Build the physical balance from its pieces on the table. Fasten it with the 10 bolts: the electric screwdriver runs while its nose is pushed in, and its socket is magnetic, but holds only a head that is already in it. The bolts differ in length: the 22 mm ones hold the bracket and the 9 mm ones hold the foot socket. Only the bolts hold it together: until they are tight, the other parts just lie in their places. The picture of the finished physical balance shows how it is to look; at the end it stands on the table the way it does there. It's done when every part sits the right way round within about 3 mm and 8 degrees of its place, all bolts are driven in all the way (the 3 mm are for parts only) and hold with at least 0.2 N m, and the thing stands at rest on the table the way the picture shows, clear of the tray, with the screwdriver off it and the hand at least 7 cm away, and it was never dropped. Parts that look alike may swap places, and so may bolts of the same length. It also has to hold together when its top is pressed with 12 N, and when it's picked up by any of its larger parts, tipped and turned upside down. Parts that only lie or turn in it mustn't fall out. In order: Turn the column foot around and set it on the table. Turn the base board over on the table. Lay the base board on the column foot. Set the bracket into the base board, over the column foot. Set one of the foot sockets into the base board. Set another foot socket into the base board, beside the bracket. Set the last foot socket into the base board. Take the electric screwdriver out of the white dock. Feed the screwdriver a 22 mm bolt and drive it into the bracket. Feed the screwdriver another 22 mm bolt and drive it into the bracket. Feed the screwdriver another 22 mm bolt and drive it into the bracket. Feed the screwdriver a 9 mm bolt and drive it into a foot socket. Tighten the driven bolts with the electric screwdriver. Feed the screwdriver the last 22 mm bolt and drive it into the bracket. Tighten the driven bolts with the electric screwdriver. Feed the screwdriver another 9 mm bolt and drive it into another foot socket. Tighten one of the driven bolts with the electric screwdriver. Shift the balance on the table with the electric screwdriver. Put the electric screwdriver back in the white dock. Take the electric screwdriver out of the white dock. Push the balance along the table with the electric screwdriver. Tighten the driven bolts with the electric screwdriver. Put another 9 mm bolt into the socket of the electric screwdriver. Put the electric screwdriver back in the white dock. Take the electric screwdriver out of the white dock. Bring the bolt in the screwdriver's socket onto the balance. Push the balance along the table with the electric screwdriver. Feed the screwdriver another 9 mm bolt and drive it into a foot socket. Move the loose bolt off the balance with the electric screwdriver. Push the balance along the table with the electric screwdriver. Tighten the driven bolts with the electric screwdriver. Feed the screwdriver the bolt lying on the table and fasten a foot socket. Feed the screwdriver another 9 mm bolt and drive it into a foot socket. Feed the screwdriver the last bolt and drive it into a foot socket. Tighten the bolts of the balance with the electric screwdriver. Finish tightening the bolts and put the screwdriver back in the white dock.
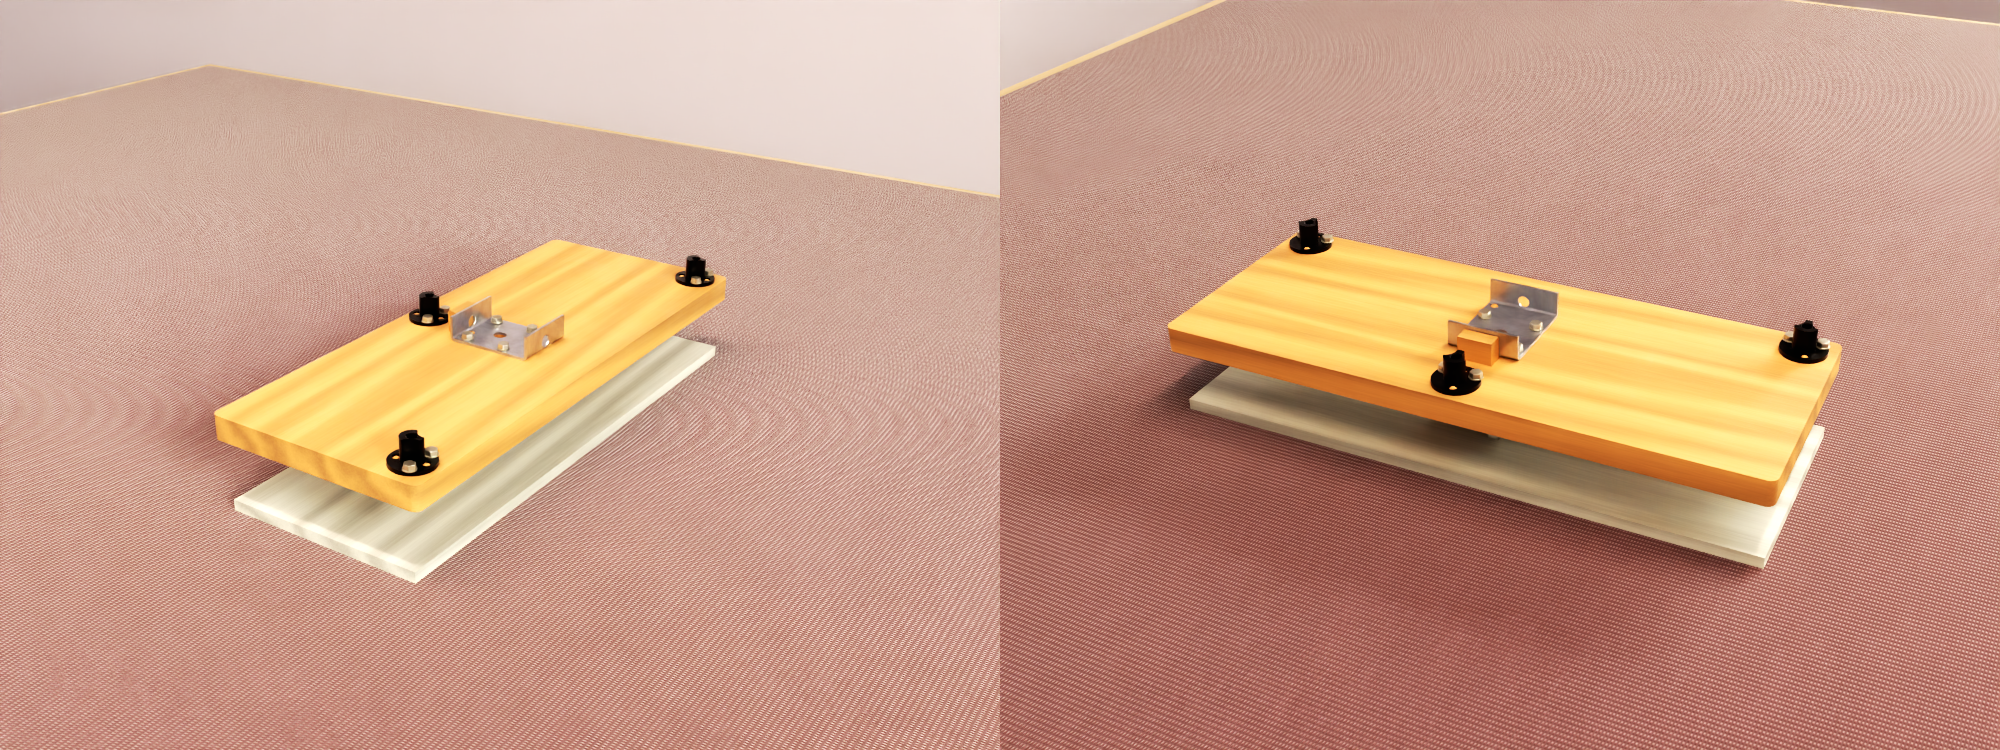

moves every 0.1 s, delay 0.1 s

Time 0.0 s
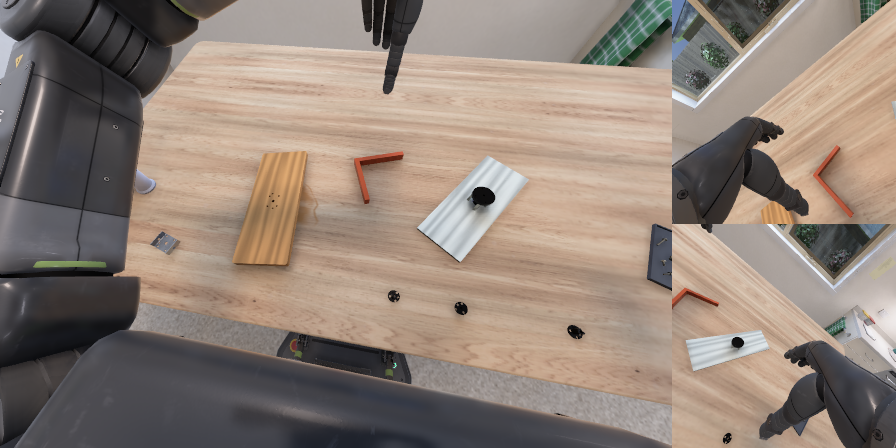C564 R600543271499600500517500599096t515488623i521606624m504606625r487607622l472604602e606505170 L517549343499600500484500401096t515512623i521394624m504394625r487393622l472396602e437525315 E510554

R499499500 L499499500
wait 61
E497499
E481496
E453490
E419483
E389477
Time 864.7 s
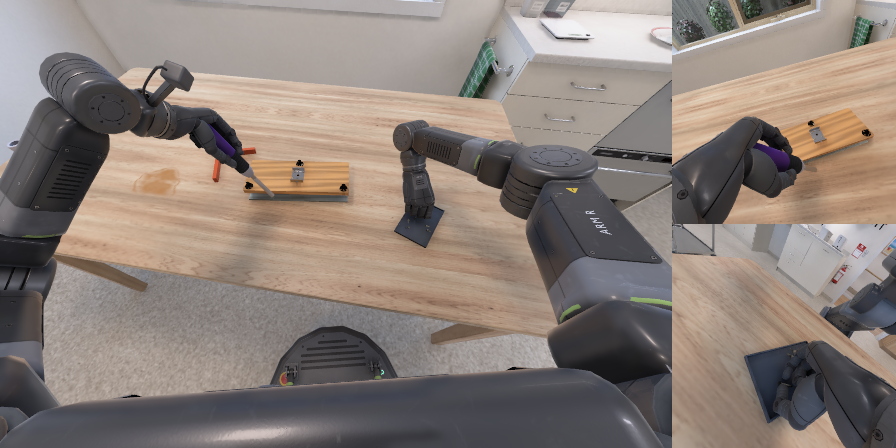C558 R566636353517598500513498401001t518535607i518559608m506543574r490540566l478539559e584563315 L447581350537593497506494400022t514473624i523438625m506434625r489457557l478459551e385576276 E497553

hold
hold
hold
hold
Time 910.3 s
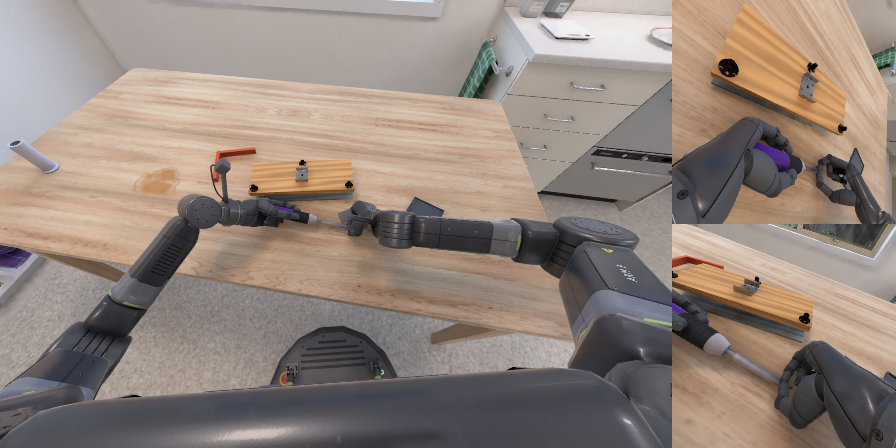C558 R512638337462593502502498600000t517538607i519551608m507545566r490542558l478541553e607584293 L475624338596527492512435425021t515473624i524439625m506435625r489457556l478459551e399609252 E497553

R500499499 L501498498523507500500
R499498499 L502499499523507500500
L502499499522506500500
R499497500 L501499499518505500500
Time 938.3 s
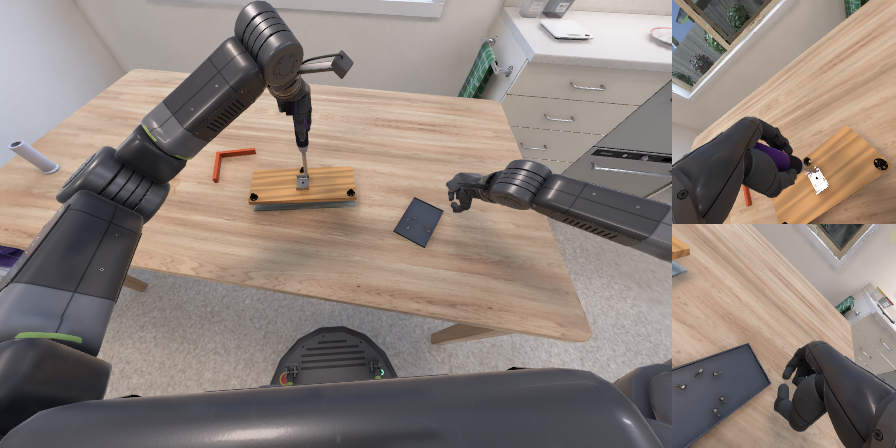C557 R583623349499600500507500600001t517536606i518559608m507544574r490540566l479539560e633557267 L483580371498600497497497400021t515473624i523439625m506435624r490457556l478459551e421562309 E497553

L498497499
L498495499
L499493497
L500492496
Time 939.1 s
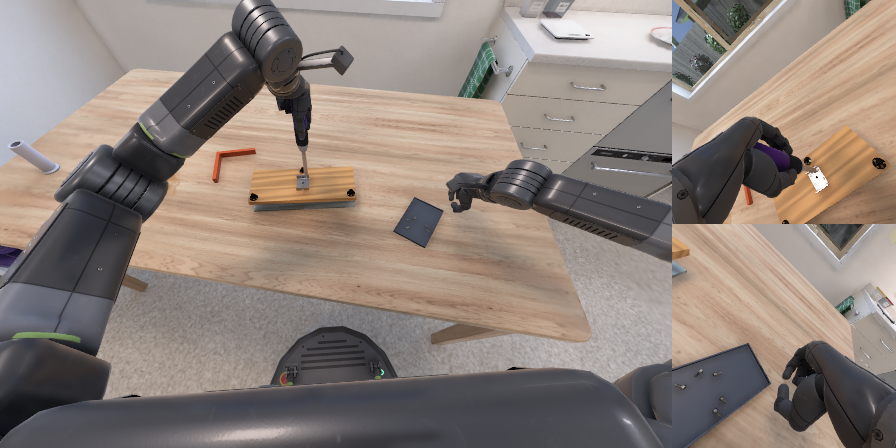C558 R586626346499600500506500600001t517536606i518559608m507544574r490540566l479539560e636559264 L485582367498600497498496400021t515473624i523439625m506434625r490457556l478459551e424564305 E497553

hold
hold
hold
hold
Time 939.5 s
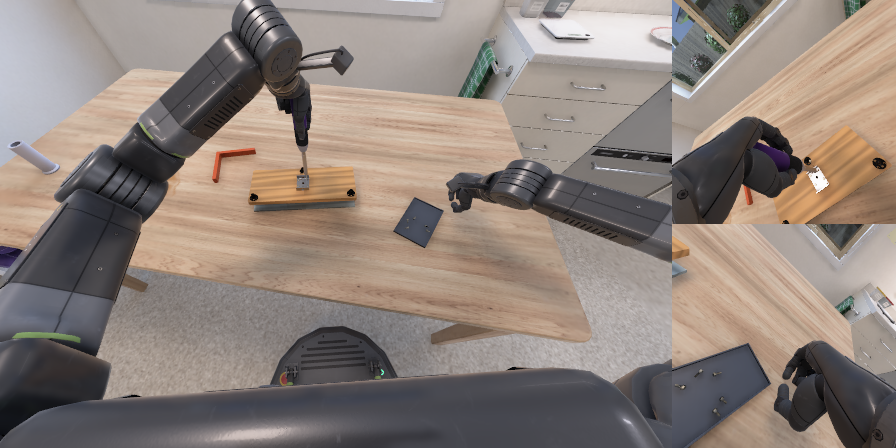C558 R586626346499600500506500600001t517536606i518559608m507544574r490540566l479539560e636559264 L485582367498600496498496400021t515473624i523439625m506434625r490457556l478459551e424564305 E497553

hold
hold
hold
hold
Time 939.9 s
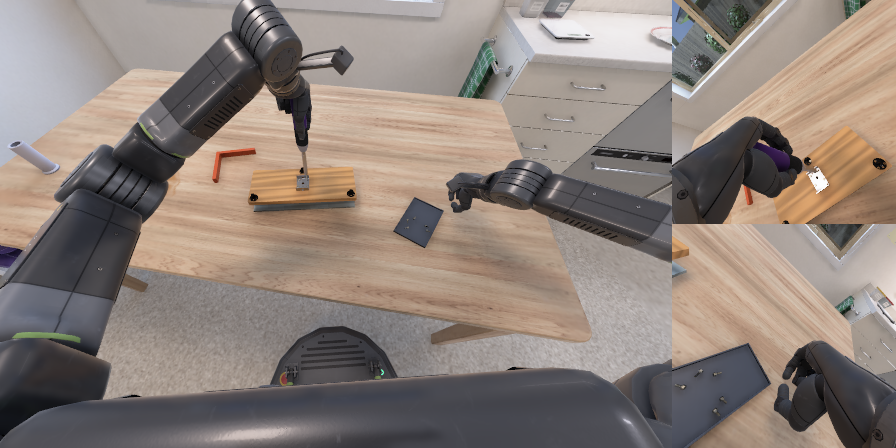C558 R586626346499600500506500600001t517536606i518559608m507544574r490540566l479539560e636559264 L485582367498600497498496400021t515473624i523439625m506434625r490457556l478459551e424564305 E497553

hold
hold
hold
hold
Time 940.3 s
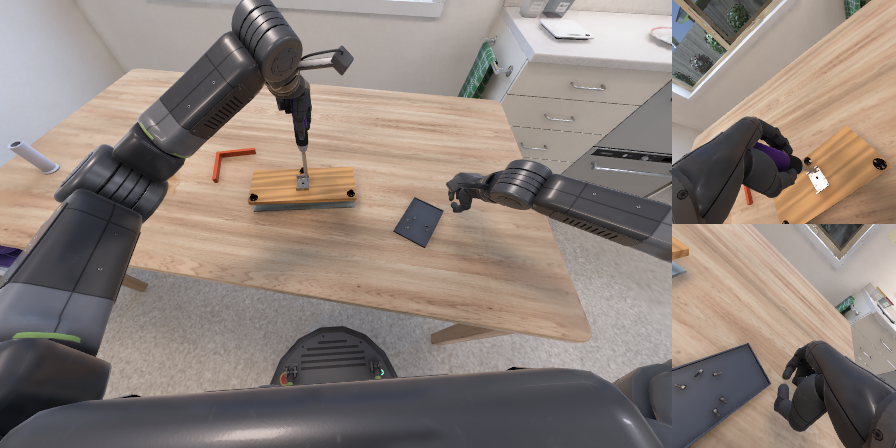C558 R586626346499600500506500600001t517536606i518559608m507544574r490540566l479539560e636559264 L485582367498600497498496400021t515473624i523439625m506434625r490457556l478459551e424564305 E497553

hold
hold
L499498498
hold
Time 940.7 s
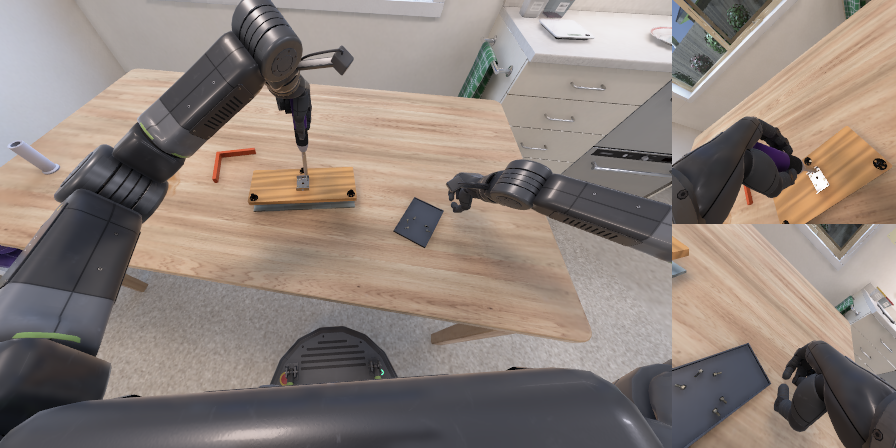C558 R586626346499600500506500600001t517536606i518559608m507544574r490540566l479539560e636559264 L485582367498600497498496400021t515473624i523439625m506434625r490457556l478459551e424564305 E497553

hold
hold
hold
hold
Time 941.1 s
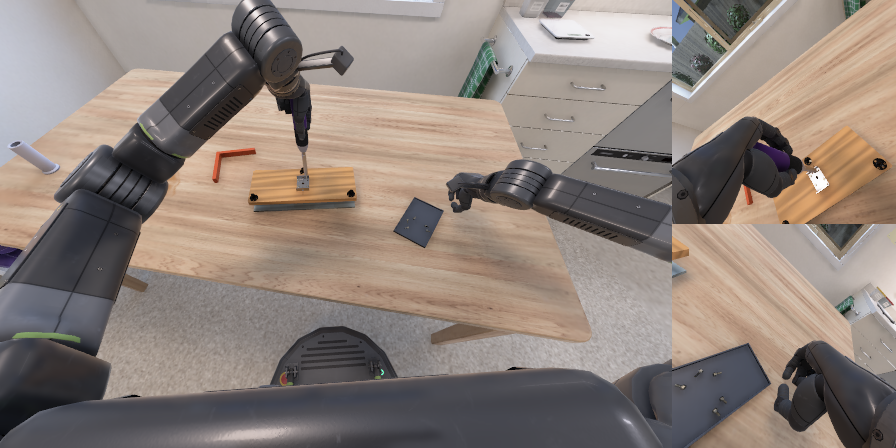C558 R586626346499600500506500600001t517536606i518559608m507544574r490540566l479539560e636559264 L485582367498600497498496400021t515473624i523439625m506434625r490457556l478459551e424564305 E497553

hold
hold
hold
hold
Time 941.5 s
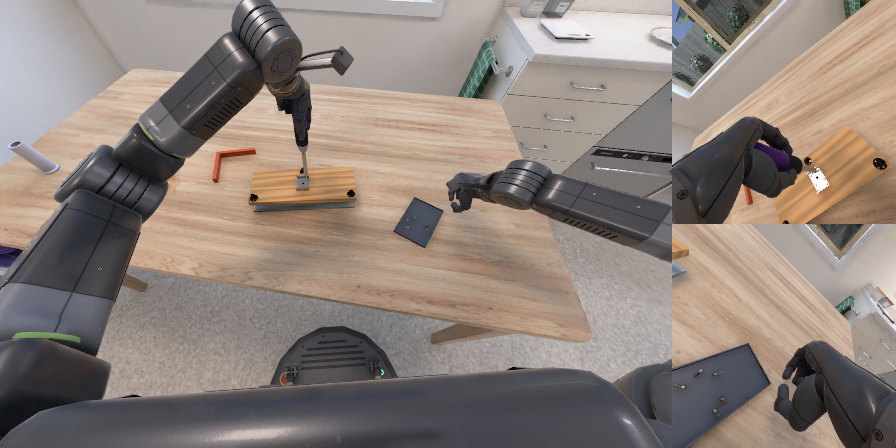C558 R586626346499600500506500600001t517536606i518559608m507544574r490540566l479539560e636559264 L485582367498600496498496400021t515473624i523439625m506434625r490457556l478459551e424564305 E497553

hold
hold
hold
hold
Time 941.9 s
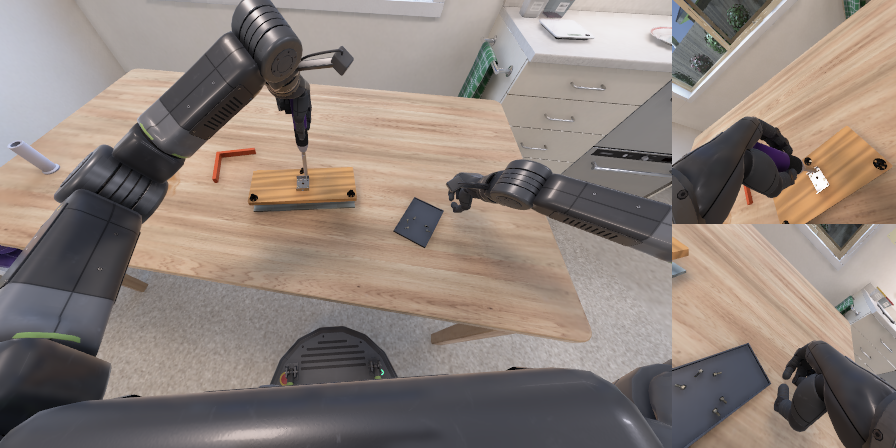C558 R586626346499600500506500600001t517536606i518559608m507544574r490540566l479539560e636559264 L485582367498600497498496400021t515473624i523439625m506434625r490457556l478459551e424564305 E497553

hold
hold
hold
hold
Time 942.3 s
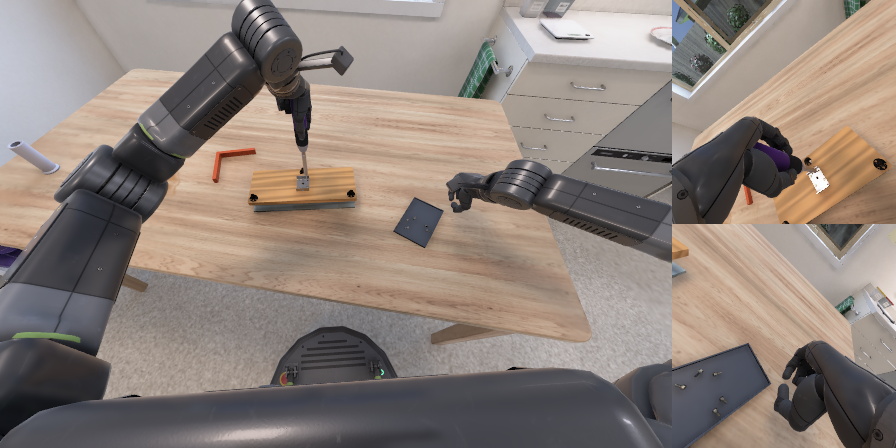C558 R586626346499600500506500600001t517536606i518559608m507544574r490540566l479539560e636559264 L485582367498600497498496400021t515473624i523439625m506434625r490457556l478459551e424564305 E497553

hold
hold
hold
hold
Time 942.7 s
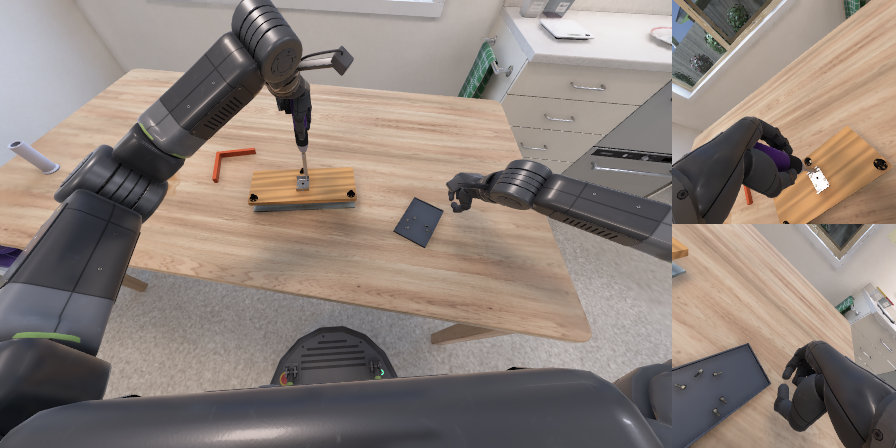C558 R586626346499600500506500600001t517536606i518559608m507544574r490540566l479539560e636559264 L485582367498600497498496400021t515473624i523439625m506434625r490457556l478459551e424564305 E497553

hold
L500499499
L500500499
L501501499
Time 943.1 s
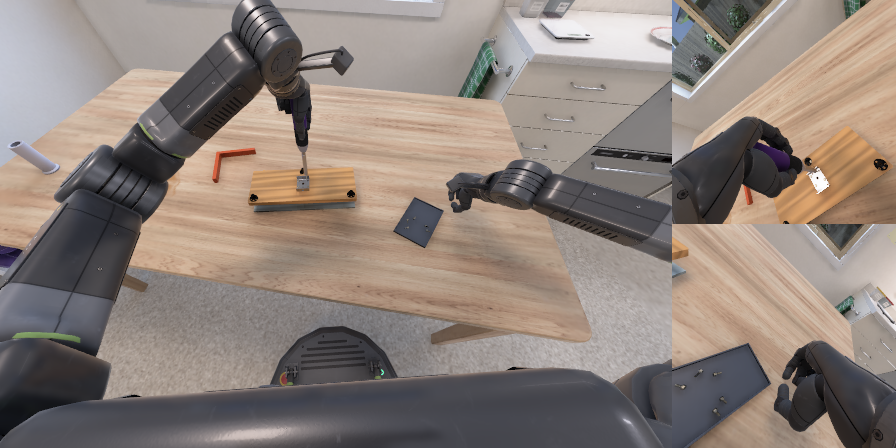C558 R586626346499600500506500600001t517536606i518559608m507544574r490540566l479539560e636559264 L485582367498600497498497400021t515473624i523439625m506434625r490457556l478459551e424564305 E497553

L500501499
L500502499
L499502499
L499501499
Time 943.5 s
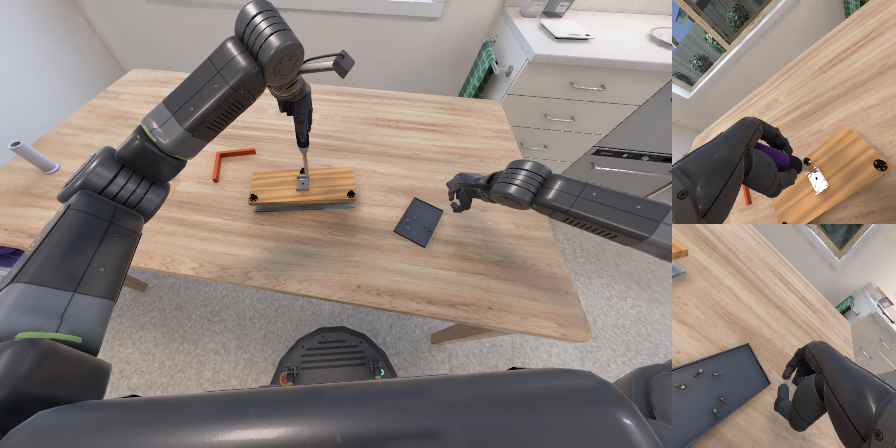C558 R586626346499600500506500600001t517536606i518559608m507544574r490540566l479539560e636559264 L486583367498600497498496400021t515473624i523439625m506434625r490457556l478459551e424565305 E497553

L499500499
hold
L499499498
hold
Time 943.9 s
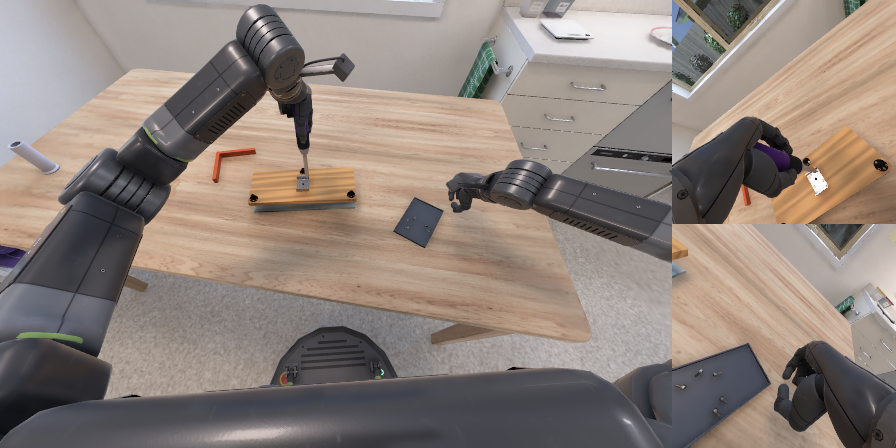C558 R586626346499600500506500600001t517536606i518559608m507544574r490540566l479539560e636559264 L486584367498600497498496400021t515473624i523439625m506434625r490457556l478459551e424566305 E497553

hold
hold
hold
L499499499
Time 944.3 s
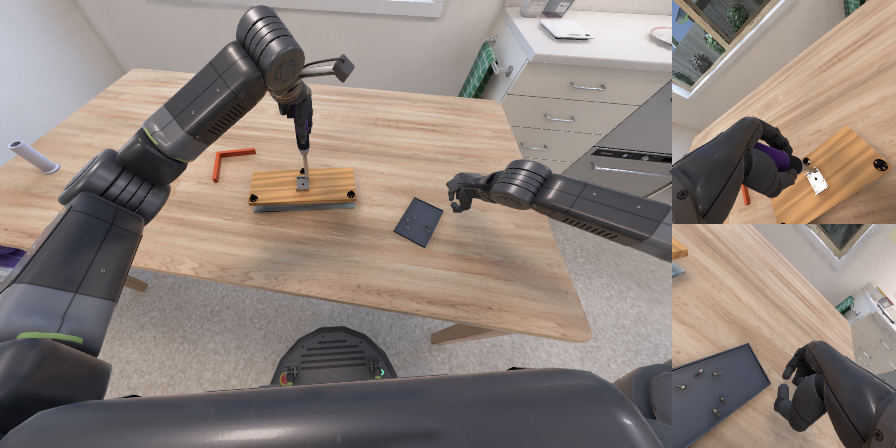C558 R586626346499600500506500600001t517536606i518559608m507544574r490540566l479539560e636559264 L486584367498600497498496400021t515473624i523439625m506434625r490457556l478459551e424566305 E497553

L499500499
L499502499
L499502498
L499503498e498500500
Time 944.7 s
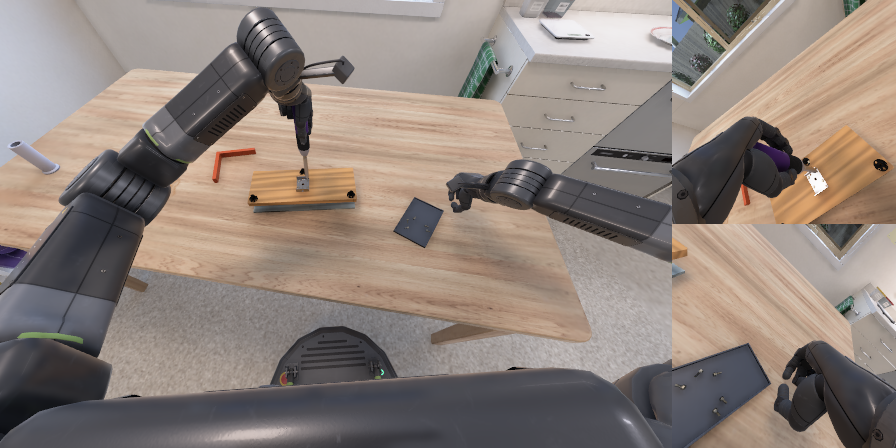C558 R586626346499600500506500600001t517536606i518559608m507544574r490540566l479539560e636559264 L486585367498600496498496400021t515473624i523439625m506434625r490457556l478459551e424566305 E497553

Re500497502 L499503498
L499502498
L499500498
hold
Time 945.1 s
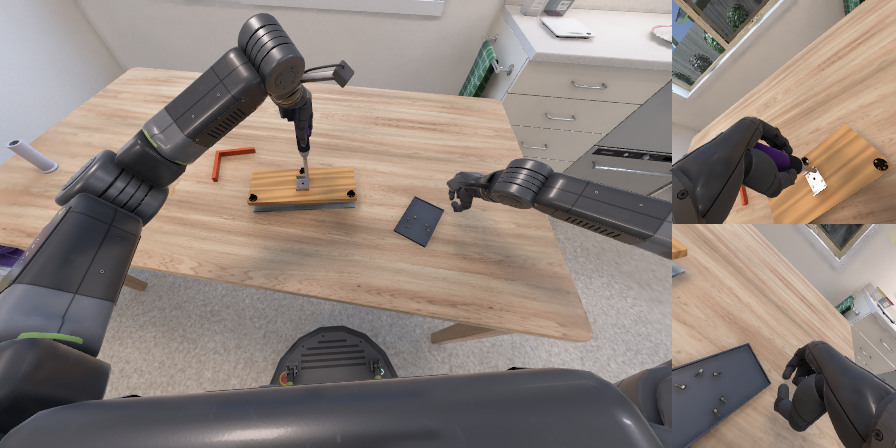C558 R583622350499600500506500600001t517536606i518559608m507544574r490540566l479539560e634554268 L484583370498600497498497400021t515473624i523439625m506434625r490457556l478459551e421563308 E497553

L499500499
hold
hold
hold
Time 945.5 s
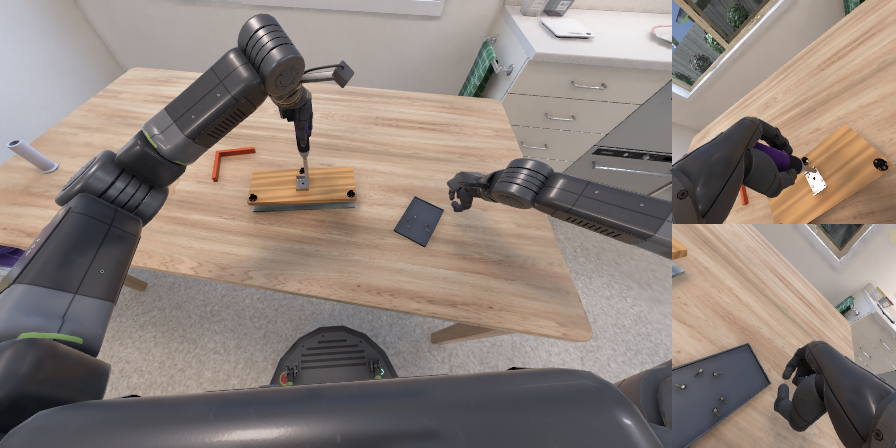C558 R586625346499600500506500600001t517536606i518559608m507544574r490540566l479539560e636558264 L486586366498600497498497400021t515473624i523439625m506434625r490457556l478459551e423566305 E497553

L499502499t503471489i498512496m499514494
L499506499t503469488m499515493
L499509499i498513495
L498509499
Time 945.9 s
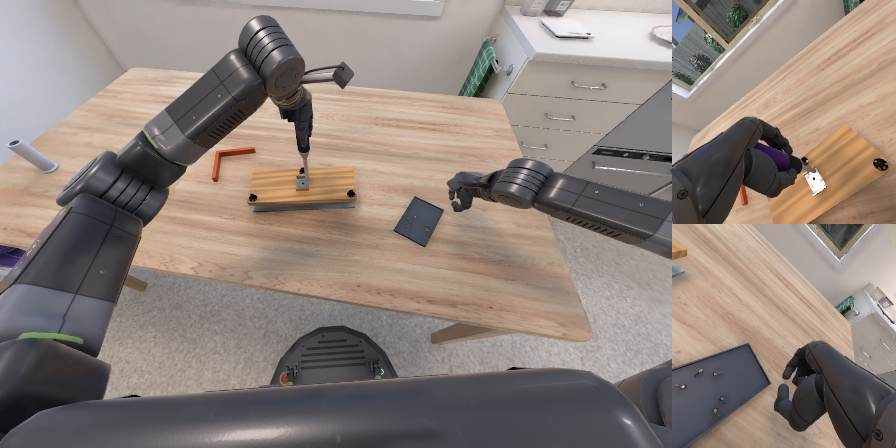C558 R586625346499600500506500600001t517536606i518559608m507544574r490540566l479539560e636558264 L486587366498600497498497400021t515473624i523439625m506435624r490457556l478459551e423567304 E497553

L498508499
hold
Li498511496
L498508500
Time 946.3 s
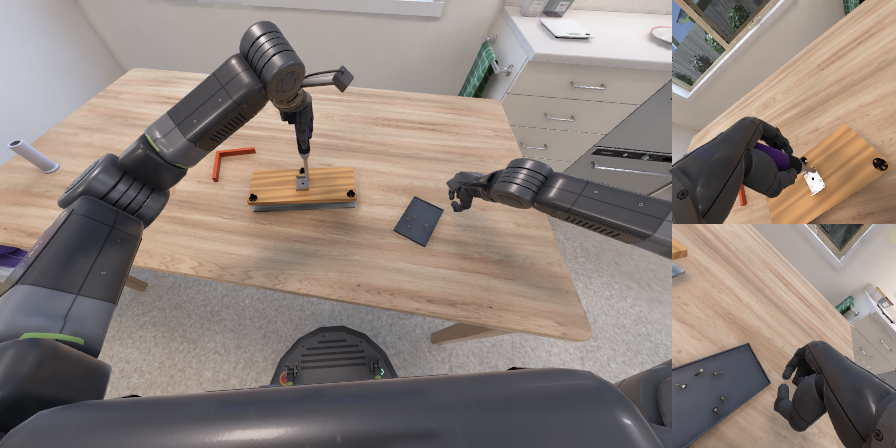C557 R583623349499600500507500600001t517536606i518559608m507544574r490540566l479539560e633555267 L483585370498600497497497400020t515473624i523440625m505435624r490457556l478459551e420565308 E497553

Lt502469488
Li498512496
hold
L498509499
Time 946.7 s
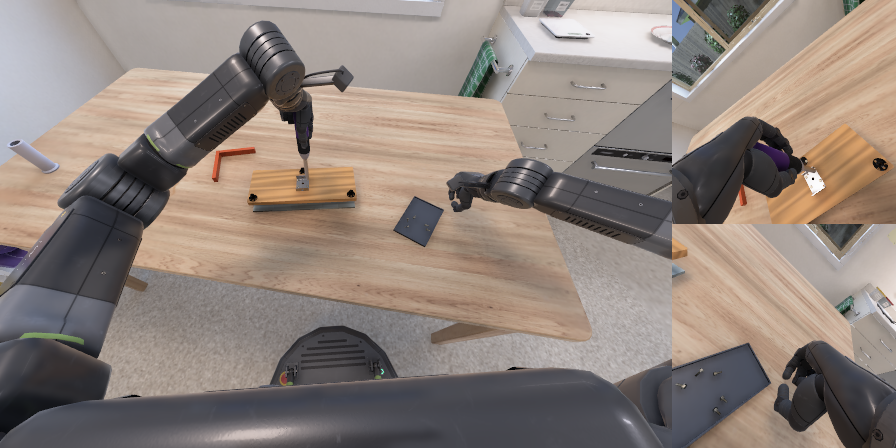C557 R583623349499600500507500600001t517536606i518559608m507544574r490540566l479539560e633555267 L483585370498600497497497400020t515473624i524440625m505435624r490457556l478459551e420565308 E497553

hold
L498510499m500515494
hold
hold
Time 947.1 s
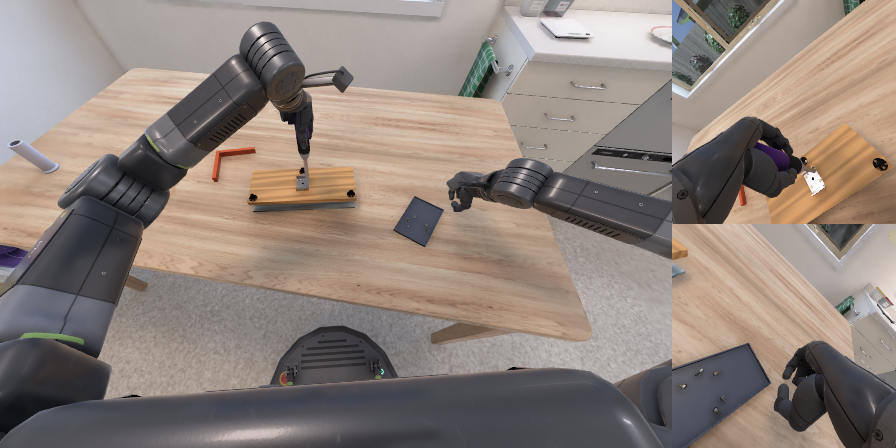C557 R583622349499600500507500600001t517536606i518559608m507544574r490540566l479539560e633555267 L483585370498600497497497400020t515473624i524440625m505435624r490457556l478459551e420565308 E497553

L498510499
Lt503469488i498513495m500514495
L498510499
hold
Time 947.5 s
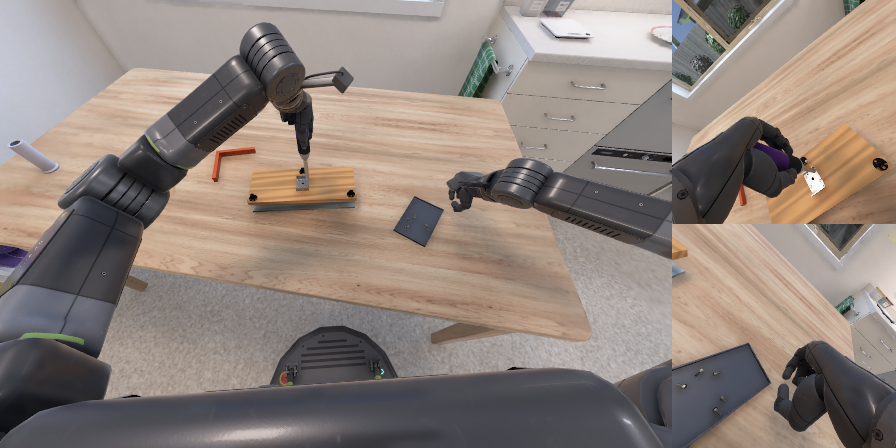C557 R583622349499600500507500600001t517536606i518559608m507544574r490540566l479539560e633555267 L483585370498600498497497400020t515473624i524440625m506435624r490457556l478459551e420565308 E497553

L499511499
hold
hold
hold
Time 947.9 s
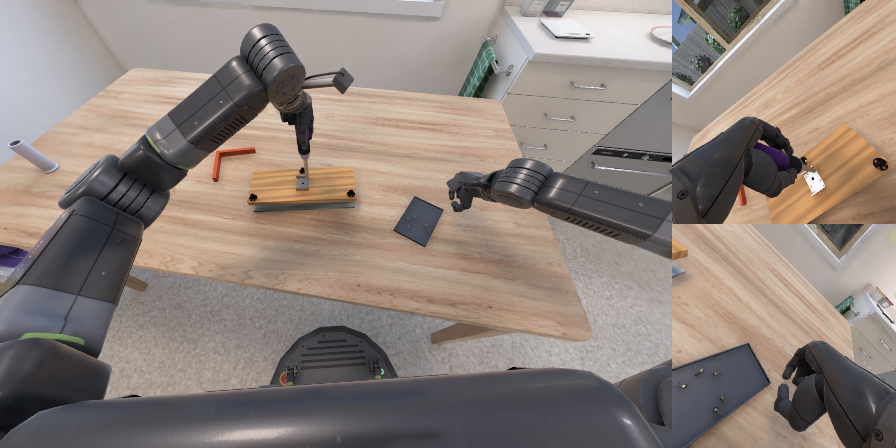C557 R583622349499600500507500600001t517536606i518559608m507544574r490540566l479539560e633555267 L483585370498600498497498400020t516473624i524440624m506435624r490457556l478459551e420565308 E497553

R499499501
hold
hold
hold
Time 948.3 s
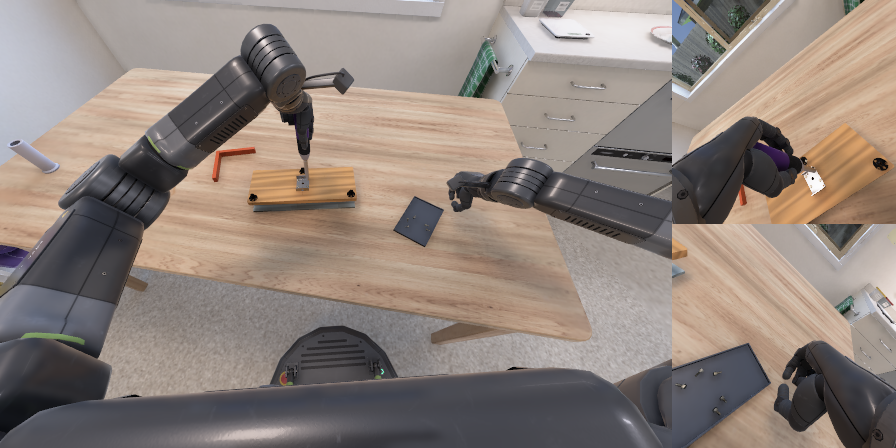C557 R583622349499600500507500600001t517536606i518559608m507544574r490540566l479539560e633555267 L483585370498600498497498400020t516473624i524440624m506435624r490457556l478459551e420565308 E497553

L498511499
hold
hold
hold
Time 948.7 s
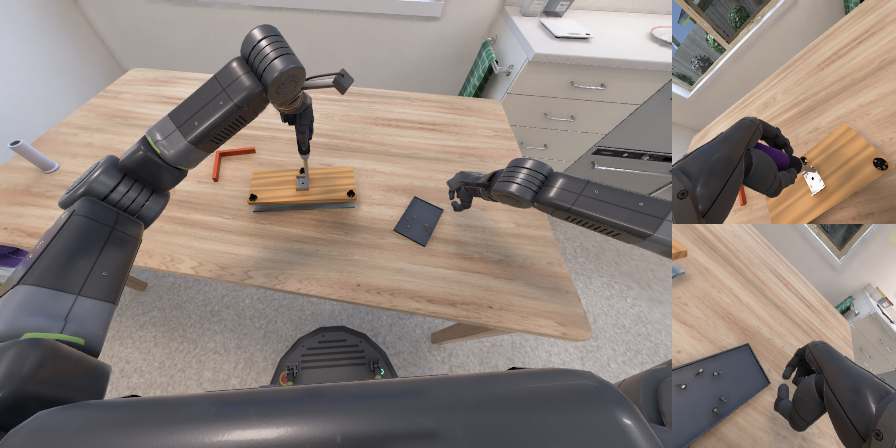C557 R583622349499600500507500600001t517536606i518559608m507544574r490540566l479539560e633555267 L483586370498600498497498400020t516473624i524440624m506435624r490457556l478459551e420565308 E497553

hold
hold
L499511498
hold
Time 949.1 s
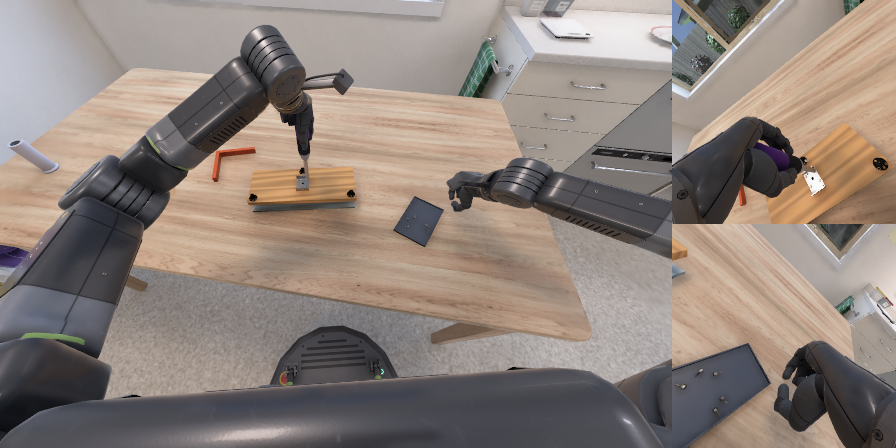C557 R583622349499600500507500600001t517536606i518559608m507544574r490540566l479539560e633555267 L483586370498600498497498400020t516473624i524440624m506435624r490457556l478459551e420565308 E497553

hold
hold
hold
L498511499
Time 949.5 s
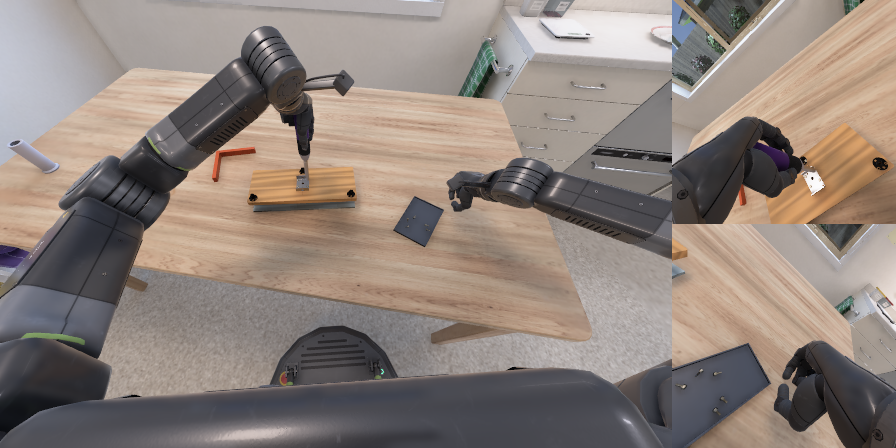C557 R583622349499600500507500600001t517536606i518559608m507544574r490540566l479539560e633555267 L483586369498600498497498400020t516472624i524440624m506434624r490457556l478459551e420566308 E497553

hold
hold
L498511498
hold
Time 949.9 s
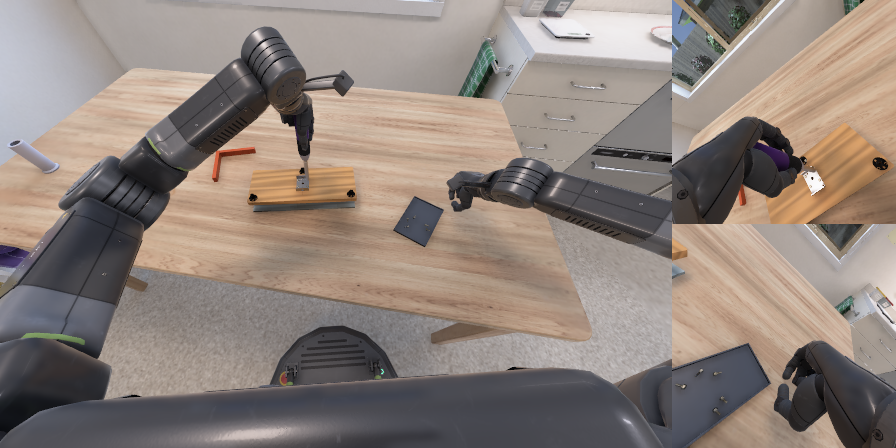C557 R583622349499600500507500600001t517536606i518559608m507544574r490540566l479539560e633555267 L483586369498600498497498400020t516472624i524440624m506434624r490457556l478459551e419566308 E497553

hold
hold
L499511499
hold
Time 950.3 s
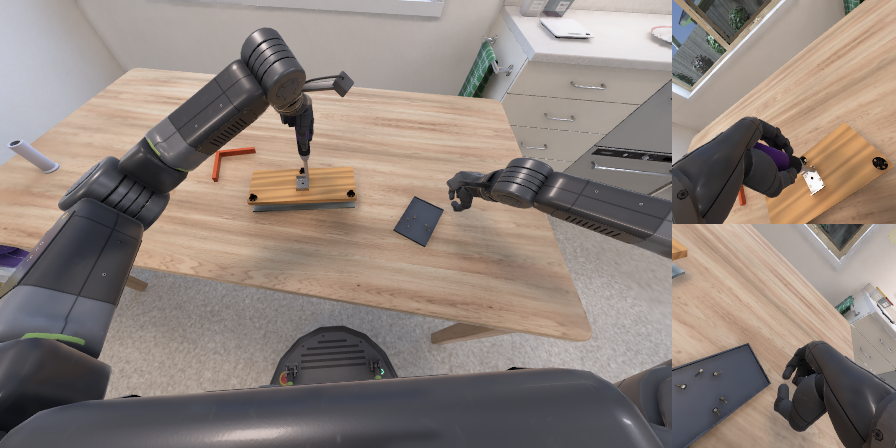C557 R583622349499600500507500600001t517536606i518559608m507544574r490540566l479539560e633555267 L483586369498600498497498400020t516472624i524440624m506434624r490457556l478459551e419566308 E497553

hold
L498511498
hold
hold
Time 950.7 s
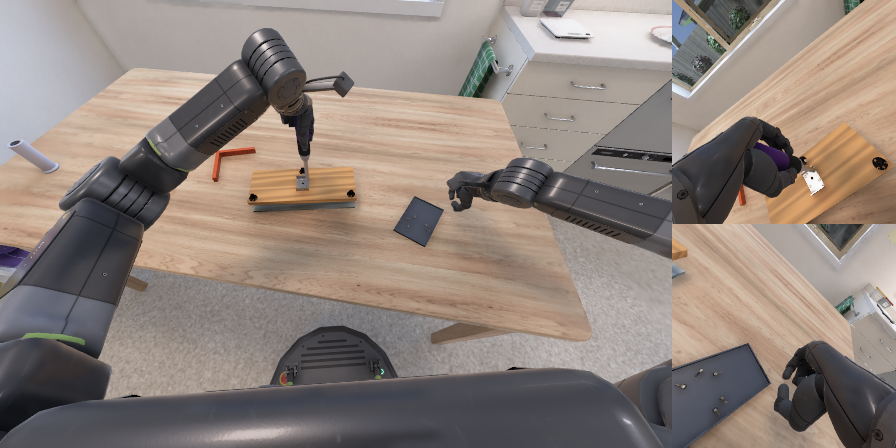C557 R583622349499600500507500600001t517536606i518559608m507544574r490540566l479539560e633555267 L483586369498600498497498400020t516472624i524440624m506434624r490457556l478459551e419566308 E497553

L498511499
hold
hold
L498511498
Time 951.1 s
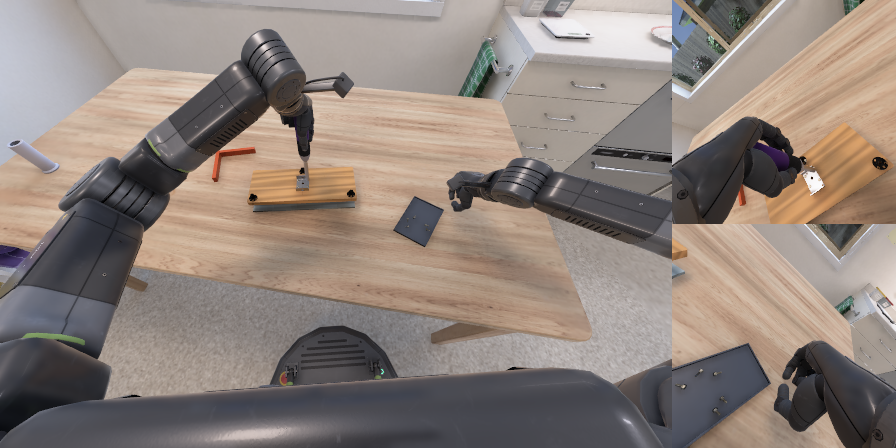C557 R583622349499600500507500600001t517536606i518559608m507544574r490540566l479539560e633555267 L483586369498600498497498400020t516472624i524440624m506434624r490457556l478459551e419566308 E497553

hold
hold
L499511499
Lm500515494
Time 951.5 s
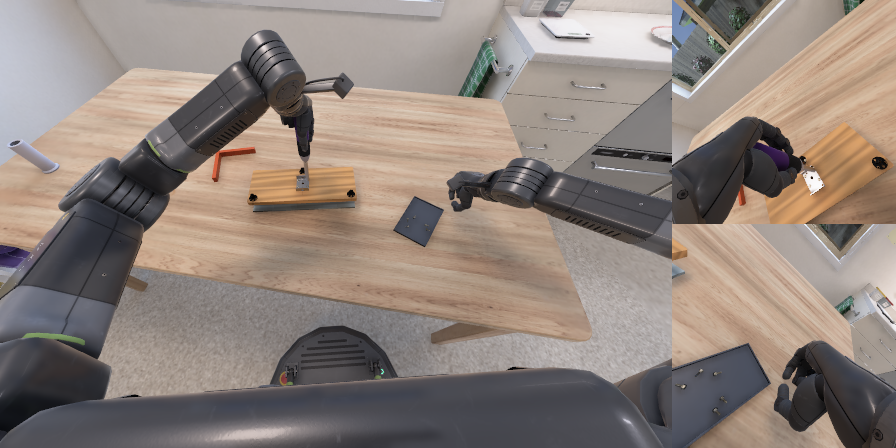C557 R583622349499600500507500600001t517536606i518559608m507544574r490540566l479539560e633555267 L483587369498600498497498400020t516472624i524440624m506434624r490457556l478459551e419566308 E497553

hold
hold
hold
hold
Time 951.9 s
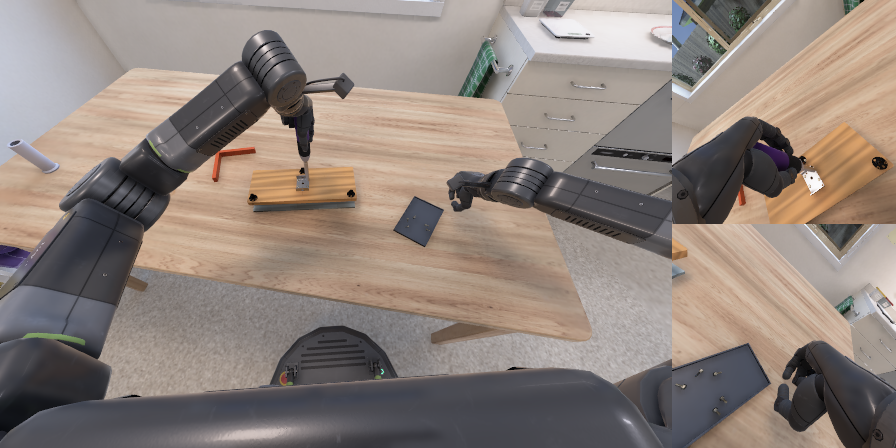C557 R583622349499600500507500600001t517536606i518559608m507544574r490540566l479539560e633555267 L483587369498600498497498400019t516472624i524440624m506434624r490457556l478459551e419566308 E497553

L499511498t497473489
Lt498473489
hold
L498511498
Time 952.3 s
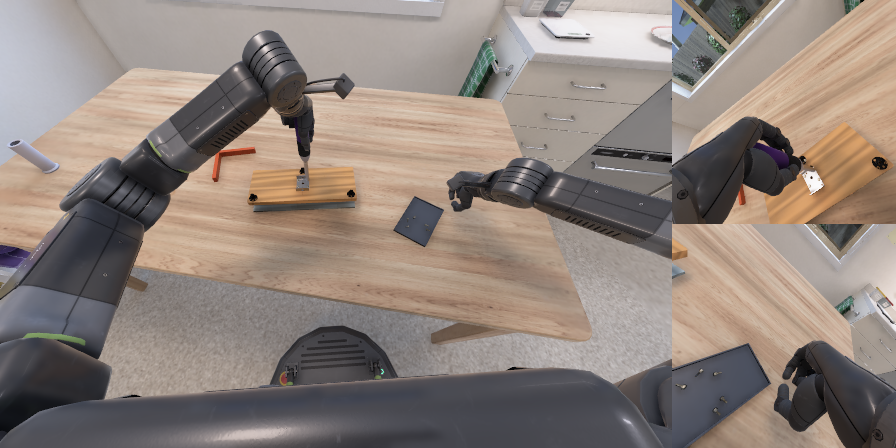C557 R583622349499600500507500600001t517536606i518559608m507544574r490540566l479539560e633555267 L484587369498600498498498400017t520470623i524440624m506434624r489457556l478459551e419566308 E497553

hold
hold
hold
hold
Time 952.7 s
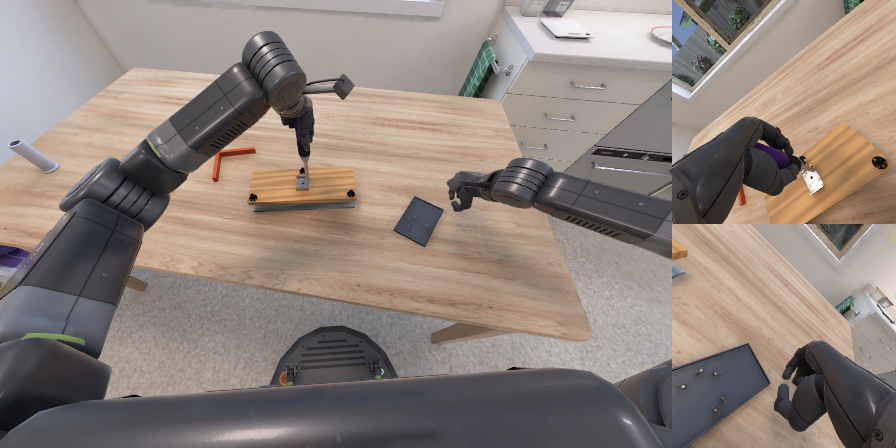C557 R583622349499600500507500600001t517536606i518559608m507544574r490540566l479539560e633555267 L483587369498600499497499400017t521470623i524440624m506434624r489457556l478459551e419566308 E497553

hold
hold
hold
Lt498474489i497511495m500514494e506517497
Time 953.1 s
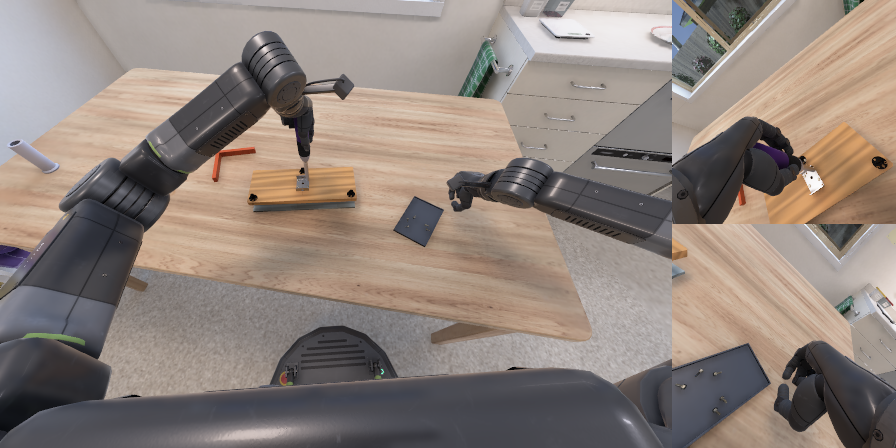C557 R583622349499600500507500600001t517536606i518559608m507544574r490540566l479539560e633555267 L483587369498600499497499400017t521470623i524440624m506434624r489457556l478459551e419566308 E497553

L498507499t498476491i497511496m500514495
L498504498t498477491i497510496m500513495
L498501499t498478492
L498498498t497479492i498510496m500513495
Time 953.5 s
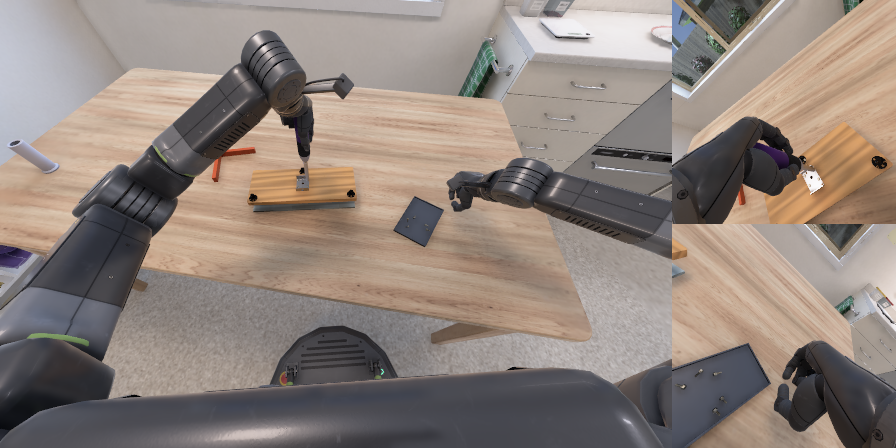C557 R583623349499600500507500600001t517536606i518559608m507544574r490540566l479539560e633555267 L483587369498600498497498400018t521469623i524440625m506434625r489457556l478459551e421569307 E497553

Lm500512496
Lt497480493
hold
Li498509497
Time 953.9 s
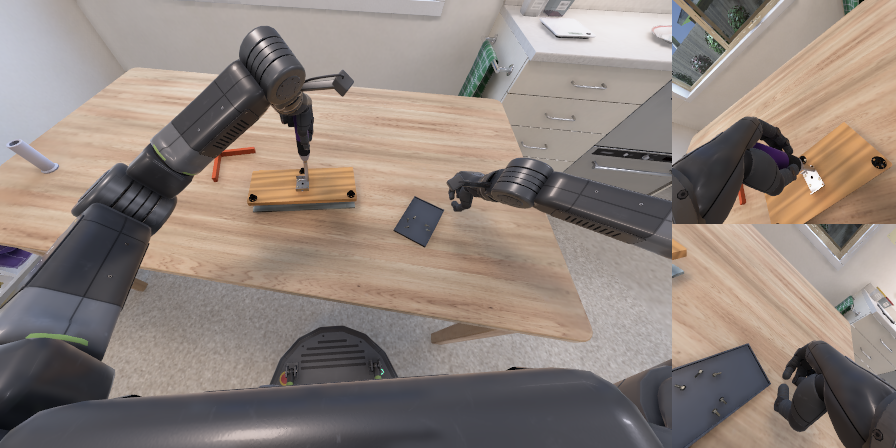C558 R586625346499600500506500600001t517536606i518559608m507544574r490540566l479539560e636558264 L486588365498600498498498400018t520469623i524440624m505433625r489457556l478459551e424571304 E497553

hold
hold
hold
hold
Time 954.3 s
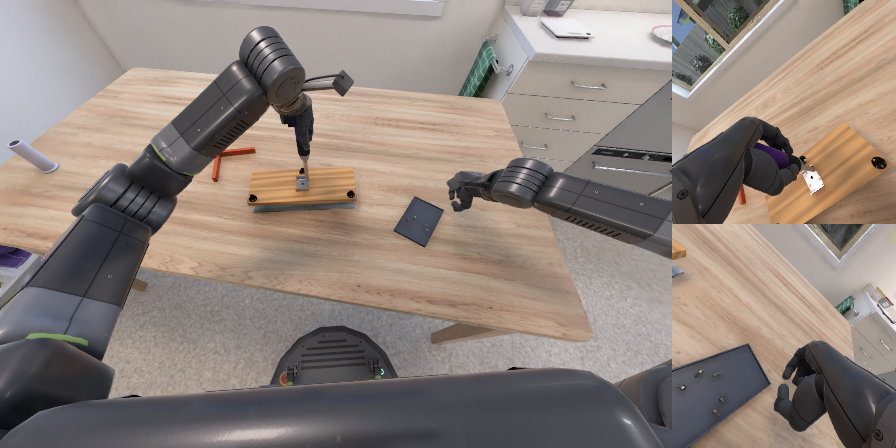C558 R586625346499600500506500600001t517536606i518559608m507544574r490540566l479539560e636558264 L486588365498600497498497400018t520470623i524440624m505433625r489457556l478459551e424571304 E497553

Lt497481493
hold
hold
hold
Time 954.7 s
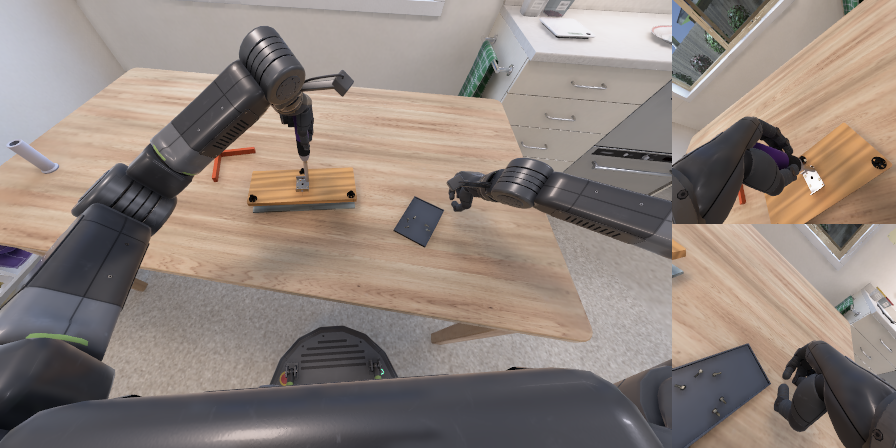C558 R586625346499600500506500600001t517536606i518559608m507544574r490540566l479539560e636558264 L486588365498600497498497400018t520470623i524440624m505433625r489457556l478459551e424571304 E497553

hold
hold
hold
hold
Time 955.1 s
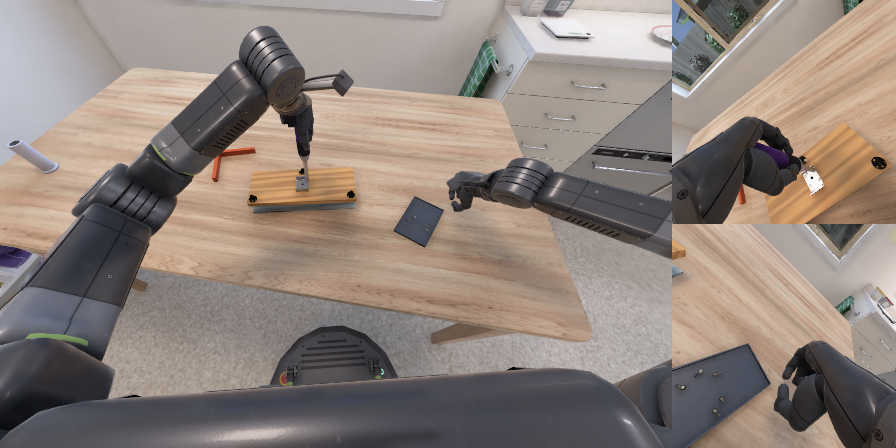C558 R586625346499600500506500600001t517536606i518559608m507544574r490540566l479539560e636558264 L486589365499600497498497400018t520470623i524440624m505433625r489457556l478459551e424571304 E497553

hold
Lt498489497i499505499m500507498
L499501499t500499500i500501500m500501500
L498500501498500501500t500501500i500499500m500499500
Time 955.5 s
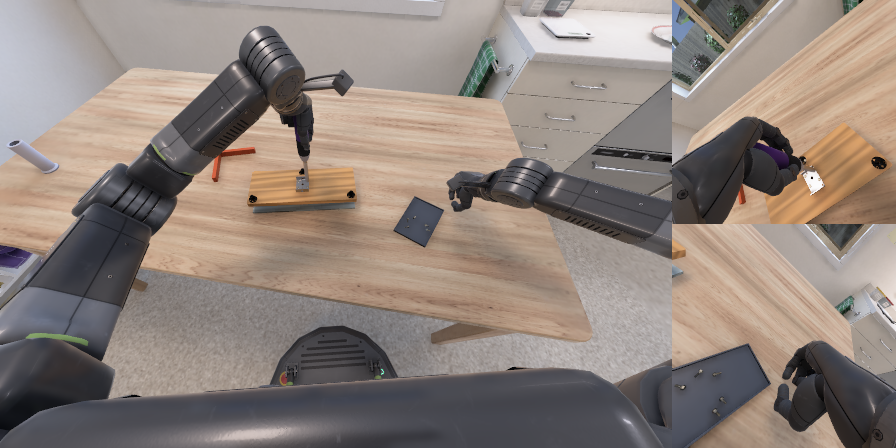C558 R586625346499600500506500600001t517536606i518559608m507544574r490540566l479539560e636558264 L486589365499600497498497400018t521470623i524440625m505433625r489457556l478459551e424571304 E497553

L496498503496501503500t500501500i500498500m500498500
L495498505495502503500t499501500i500498500m500498500
L496499504t499502500i499498500m500498500
Lt499503500i499498500m500497500
